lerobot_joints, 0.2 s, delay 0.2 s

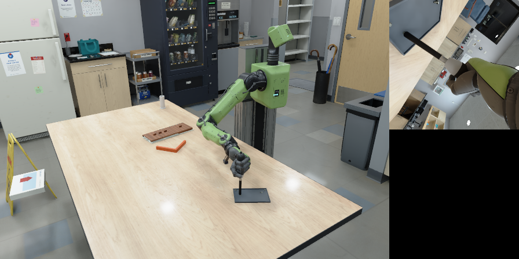R joints 5 55 93 -17 -35, 606 -535 147, 66 -75 -5, 75 67 -3, 0, tips 35 64 102, 20 38 67, 5 37 67, -10 35 60. Torso joints 568. Base. Camera 1504 -1014 778, -87 31 -40, 35 94 -4
{"j1.pos": 4.7, "j2.pos": 55.0, "j3.pos": 93.2, "j4.pos": -17.1, "j5.pos": -35.0, "grip.pos": 0, "thumb_x.pos": 34.8, "thumb_y.pos": 64.5, "thumb_z.pos": 102.1, "index_x.pos": 20.0, "index_y.pos": 37.8, "index_z.pos": 67.1, "middle_x.pos": 5.4, "middle_y.pos": 37.1, "middle_z.pos": 66.5, "ring_x.pos": -9.7, "ring_y.pos": 34.9, "ring_z.pos": 60.0, "t1.pos": 568.1, "forward.pos": 0.0, "left.pos": 0.0, "turn_left.pos": 0.0}

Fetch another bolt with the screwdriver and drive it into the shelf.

{"j1.pos": 8.7, "j2.pos": 49.6, "j3.pos": 93.7, "j4.pos": -21.9, "j5.pos": -40.9, "grip.pos": 0, "thumb_x.pos": 34.7, "thumb_y.pos": 65.2, "thumb_z.pos": 101.5, "index_x.pos": 20.7, "index_y.pos": 43.9, "index_z.pos": 58.2, "middle_x.pos": 5.1, "middle_y.pos": 47.2, "middle_z.pos": 59.6, "ring_x.pos": -10.4, "ring_y.pos": 44.8, "ring_z.pos": 53.8, "t1.pos": 568.0, "forward.pos": 0.0, "left.pos": 0.0, "turn_left.pos": 0.0}
